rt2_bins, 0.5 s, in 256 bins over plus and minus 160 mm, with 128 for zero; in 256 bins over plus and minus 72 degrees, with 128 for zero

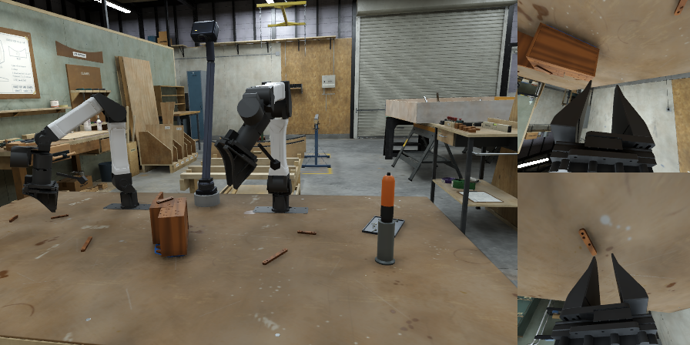R 231 -494 45, 7 -19 -98, 85 53 -4, 26. L 405 216 186, 38 -51 -77, 80 60 0, 40. Camera 1331 450 419, -96 -17 -21, -17 99 -3

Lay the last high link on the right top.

0 110 118 108 144 134 139 166 128 128 128 128 128 128 121
